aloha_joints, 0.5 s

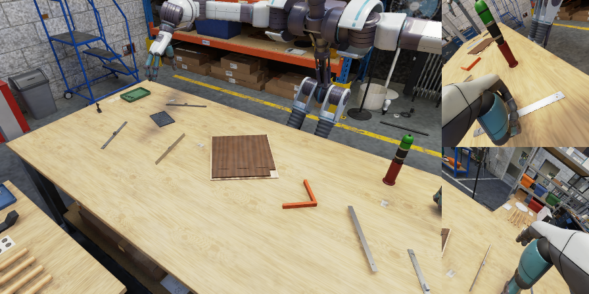R joints 112 76 -79 114 75 -65 31, 689 -388 357, 1 0 -100, 98 17 1, 119, tips 21 -13 152, 30 130 154, 6 130 155. L joints 94 100 -110 82 133 -66 -118, 303 758 11, -9 10 -99, -18 98 11, 0, tips 24 -45 134, 27 -67 136, 9 -56 78. Torso joints 467. Base. Camera 1368 659 844, -56 -57 -60, -70 71 -3
[1.648, 1.738, -1.928, 1.424, 2.323, -1.149, -2.056, 0.00, 0.024, -0.045, 0.134, 0.027, -0.067, 0.136, 0.009, -0.056, 0.078, 1.960, 1.335, -1.382, 1.993, 1.306, -1.142, 0.533, 1.00, 0.021, -0.013, 0.152, 0.030, 0.130, 0.154, 0.006, 0.130, 0.155, 0.467, 0.000, 0.000, 0.000]

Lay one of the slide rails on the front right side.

[1.666, 1.796, -1.826, 1.475, 2.265, -1.235, -1.983, 0.00, 0.026, -0.053, 0.130, 0.030, -0.059, 0.132, 0.009, -0.055, 0.079, 1.973, 1.335, -1.381, 1.993, 1.311, -1.147, 0.532, 1.00, 0.021, -0.013, 0.152, 0.030, 0.130, 0.154, 0.006, 0.130, 0.155, 0.463, 0.000, 0.000, 0.000]
